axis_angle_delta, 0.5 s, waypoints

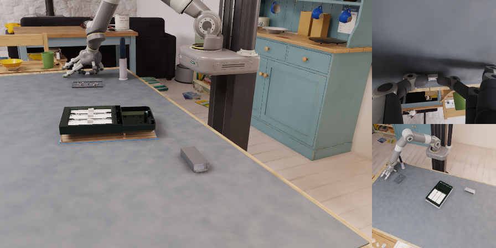R 511 -527 8, 11 -54 -83, 99 4 11, 17, tips 0 -24 157, 30 119 162, 0 16 160, -30 119 162. Base. Camera 809 1403 490, -40 -84 -37, -91 41 5

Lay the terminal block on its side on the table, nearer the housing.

position: 0.2 0.4 0.6; rotation: 0.40 0.85 0.35 0.4; gripper: 1.4; thumb: 0.0 0.0 0.0; index: 0.0 0.1 0.0; middle: 0.0 -0.2 0.0; ring: 0.0 0.1 0.0
base: 0.0 0.0 0.0
